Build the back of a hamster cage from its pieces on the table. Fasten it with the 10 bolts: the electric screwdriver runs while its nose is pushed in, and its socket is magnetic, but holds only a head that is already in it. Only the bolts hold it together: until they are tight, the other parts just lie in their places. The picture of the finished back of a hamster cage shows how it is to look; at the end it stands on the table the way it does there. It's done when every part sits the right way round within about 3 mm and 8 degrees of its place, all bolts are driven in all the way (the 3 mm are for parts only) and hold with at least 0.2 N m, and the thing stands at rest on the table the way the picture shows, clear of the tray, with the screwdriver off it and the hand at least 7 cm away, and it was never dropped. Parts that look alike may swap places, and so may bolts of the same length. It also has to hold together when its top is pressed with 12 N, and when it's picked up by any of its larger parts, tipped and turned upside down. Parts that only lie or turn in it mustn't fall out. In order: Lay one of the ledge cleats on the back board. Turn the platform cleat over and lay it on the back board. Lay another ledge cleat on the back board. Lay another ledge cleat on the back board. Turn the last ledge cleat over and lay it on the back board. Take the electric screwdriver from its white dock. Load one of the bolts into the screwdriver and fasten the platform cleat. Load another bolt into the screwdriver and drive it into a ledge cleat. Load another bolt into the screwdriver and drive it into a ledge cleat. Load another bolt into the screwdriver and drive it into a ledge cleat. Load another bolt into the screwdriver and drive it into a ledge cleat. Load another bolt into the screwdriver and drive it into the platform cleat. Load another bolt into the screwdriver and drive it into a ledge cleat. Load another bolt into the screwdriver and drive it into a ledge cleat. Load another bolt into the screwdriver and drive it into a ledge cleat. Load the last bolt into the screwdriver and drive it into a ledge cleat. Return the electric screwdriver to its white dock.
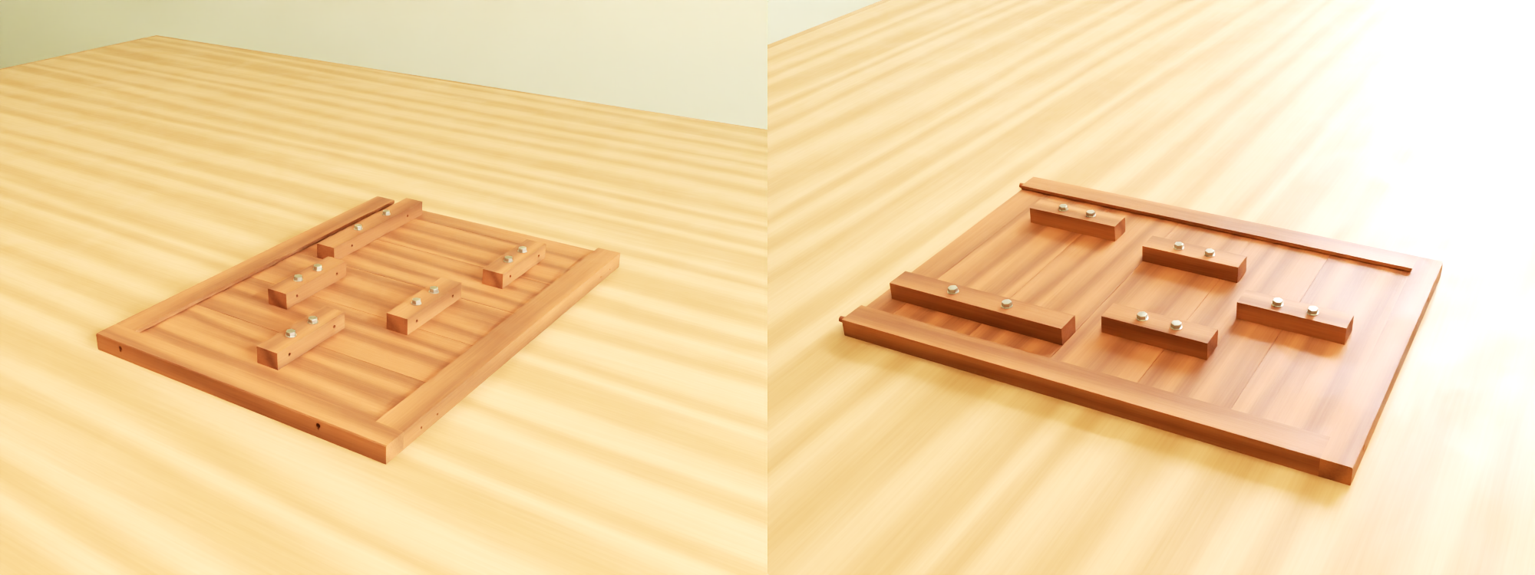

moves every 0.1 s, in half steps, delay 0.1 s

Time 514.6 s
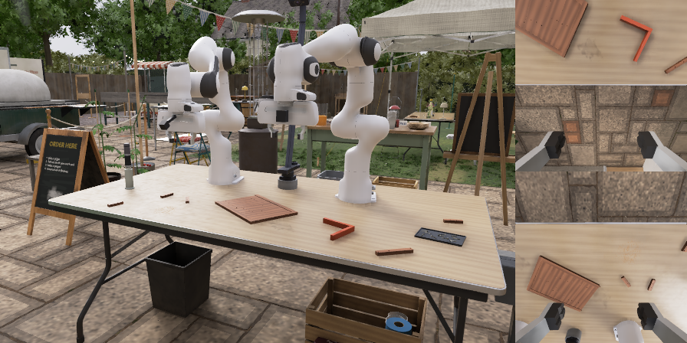C512 R429552620500600500411500546080e448467734 L524540568500600500589500454080e597465661

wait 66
R499502503500498500470
R498514517500486500500
R495528535500470500500
R492544553500454500500
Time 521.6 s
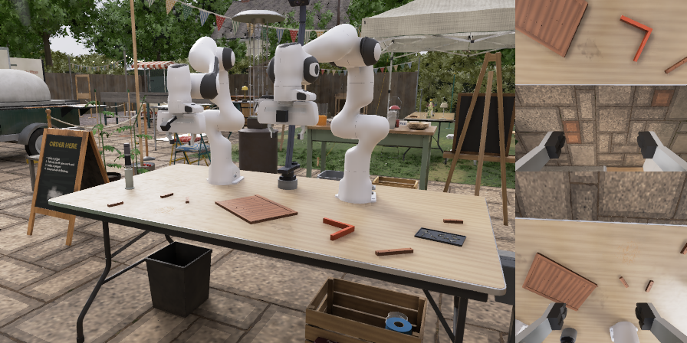C512 R428554623500600500408500539069e448467735 L524540568500600500589500454080e597465661

R491556563500444500500
R492564570500438500500
R491562572500438500500
R491560572500438500500
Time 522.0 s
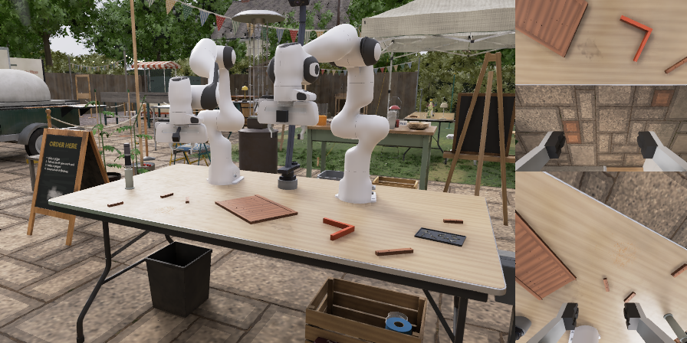C512 R426566636500600500400500498050e449464741 L524540568500600500589500454080e597465661

R493562571500438500500
R493564571500440500500
R490564571500440500500
R489564569500438500500
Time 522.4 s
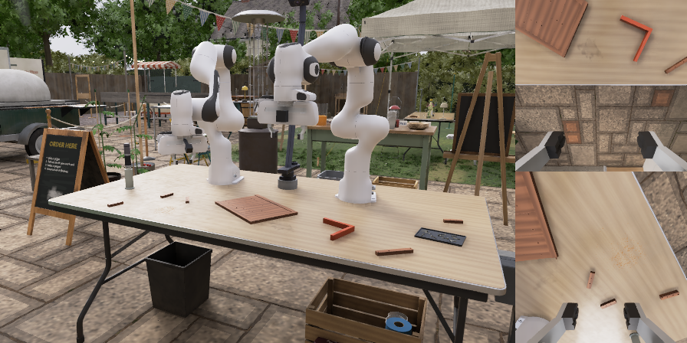C512 R424579651500600500411500454050e449463746 L524540568500600500589500454080e597465661

R490564571500438500500
R490564571500438500500
R490562571500440500500
R490558566500444500500
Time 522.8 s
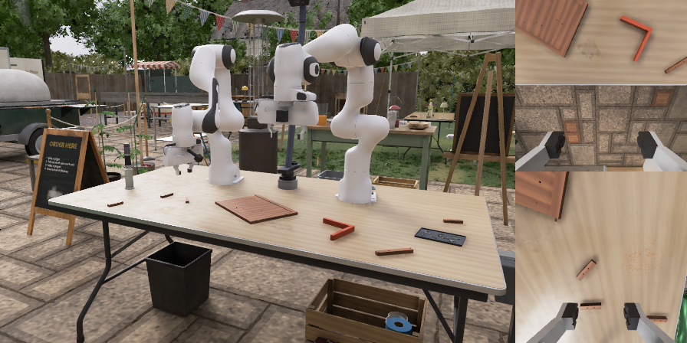C512 R422593666500600499442500418050e448463748 L524540568500600500589500454080e597465661

R490550559501450502500
R494538545501464502500
R498522529500478500500
R499510514500488500500
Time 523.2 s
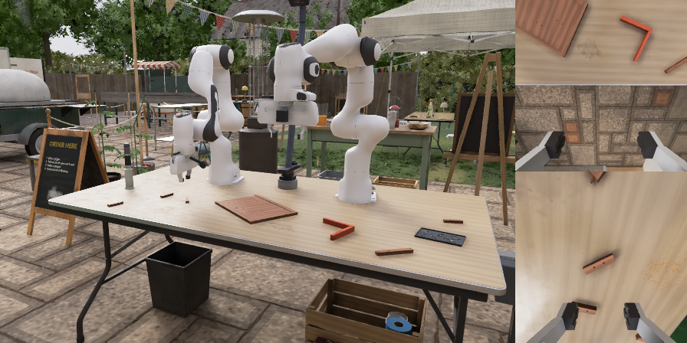C512 R420602677500600499472499404050e447463746 L524540568500600500589500454080e597465661

hold
hold
hold
hold
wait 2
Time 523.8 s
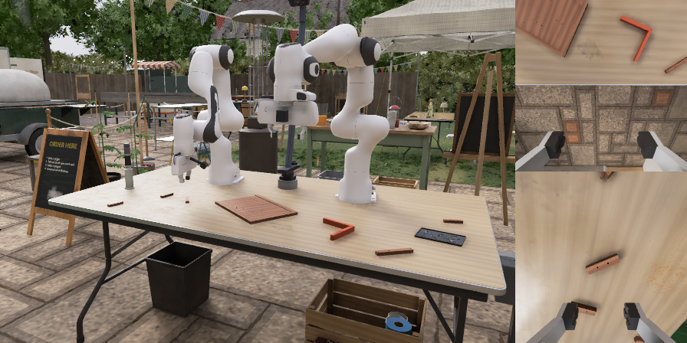C512 R420603678500600500475499403050e446463745 L524540568500600500589500454080e597465661

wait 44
R500500500502502499484 L502502499500500500460
R500504500504514500500 L516516495500506500460
R502506499508528502500 L535534489500512500460
R503510501512542505500 L552554482500520500465
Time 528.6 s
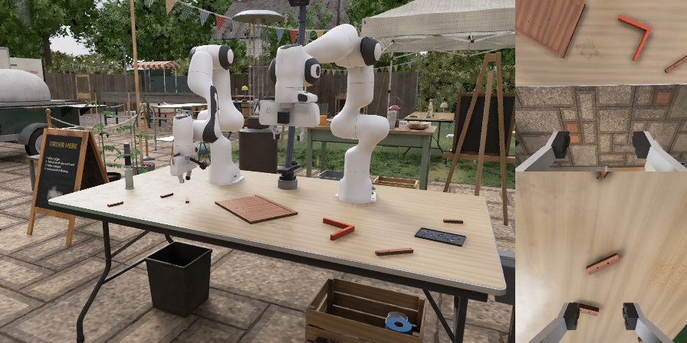C512 R420603678500600502468502405040e446464745 L527542567500600500588500452061e598465661

R502510499515552505500 L562566480500524500500
R502512499516556507500 L569574479500526500500
R503512498517556509500 L568572477500526500500
R504512500516556512500 L568574477500526500500
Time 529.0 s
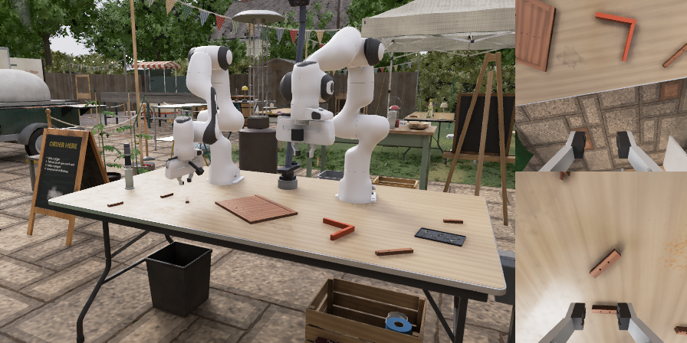C512 R421606678498599513435509425034e445465741 L540556563500600500577500437034e599465659

R503512498517556513500 L570576478498526501500
R503512498516556516500 L572574477498526501500
R503514498515554517500 L574572476500524500500
R504518500512548516500 L572568477500524500500
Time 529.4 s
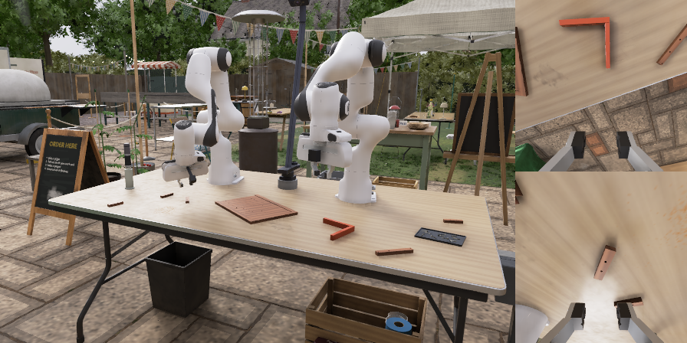C512 R422608678496597526409507459034e444467735 L555572558500600500563500422034e600467655

R503522501511542515500 L571570479500526500500
R502526499508526509500 L570568478498526501500
R501528497 L573570478499526498500
R502520499 L571570479499526498500
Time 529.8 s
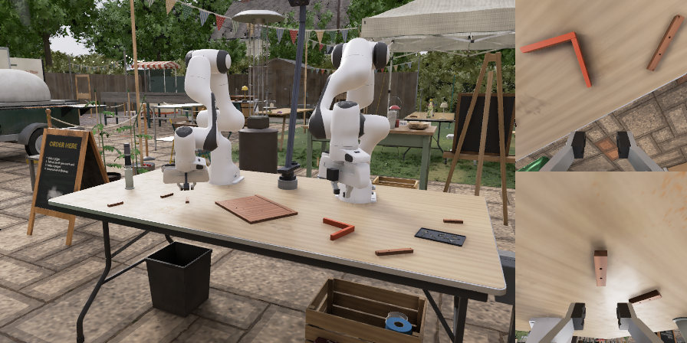C512 R422613678495594533401500484034e444470729 L570587553499600500547501412034e601470648

R502508499 L570570480500524500500
L570572480498524501500
R500500500500500500500 L569572479498524501500
L560568479500522500500
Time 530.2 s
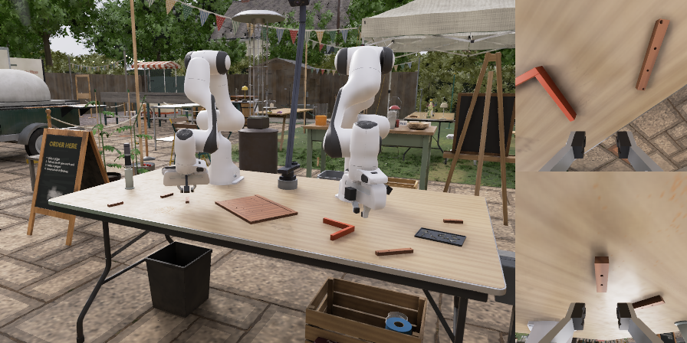C512 R422615677495594533401501484034e443471726 L585602549500600500529500404034e603475638

L547560482500518500500
L526548489
L512536497
L503520501497500499500
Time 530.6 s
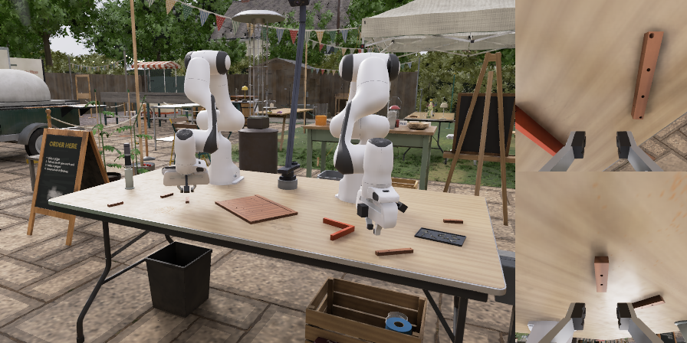C512 R422615677495594533401500484034e443471726 L593614546500600501519501402034e606481629

hold
L498500501500500500500
hold
hold
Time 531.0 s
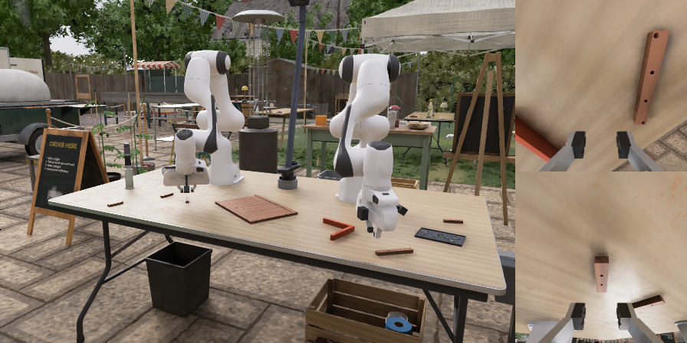C512 R422615677495594533401500484034e443471726 L593615547500600500519500402034e605483628

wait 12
R500504500
R499516503
R499528505
R499532505
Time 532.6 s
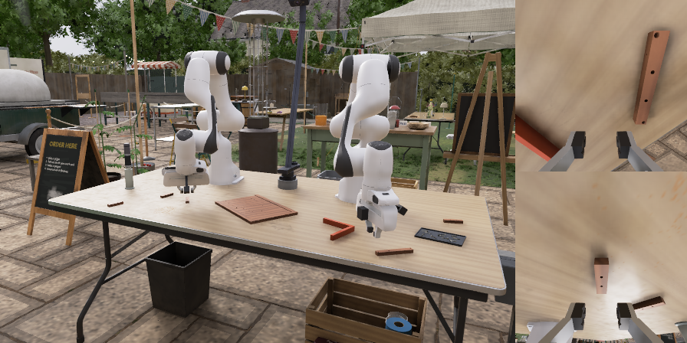C512 R422617678495594534401501484034e443473724 L593615547500600500519500402034e605483628

R499526503
R500522500
R500518500
R500514500
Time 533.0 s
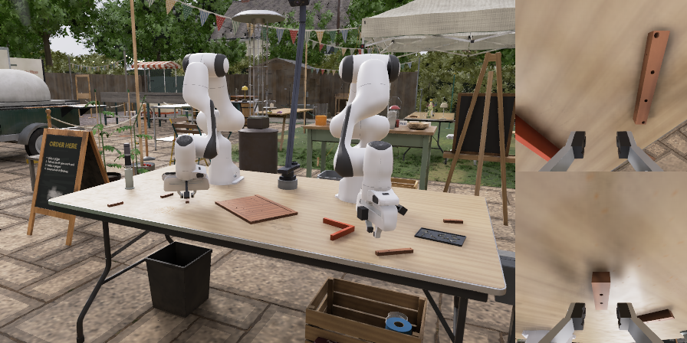C512 R422623678495594534401501484034e442476720 L593615547500600500519500402034e605483628

R500508500
R500504500
hold
R500500500500500500466
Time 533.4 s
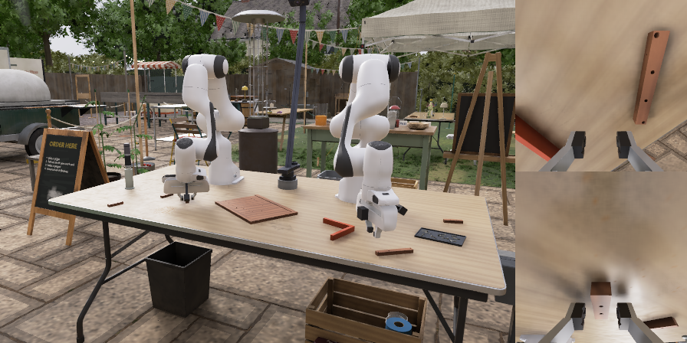C512 R422624678495594534401501484034e441476719 L593615547500600500519500402034e605483628

hold
hold
hold
hold
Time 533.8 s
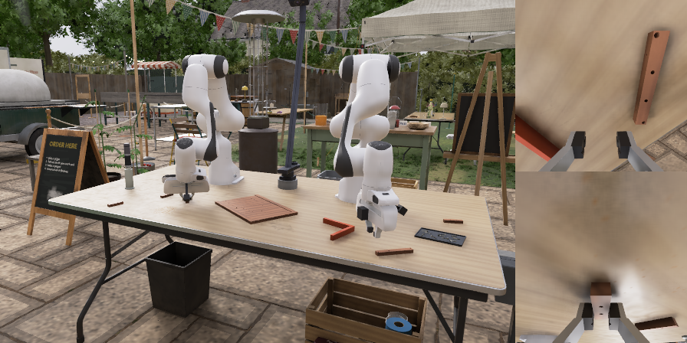C512 R422624678495594534401501484015e441476719 L593615547500600500519500402034e605483628

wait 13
R502494499
R511470498
R530452499500496500500
R562452499498490501500
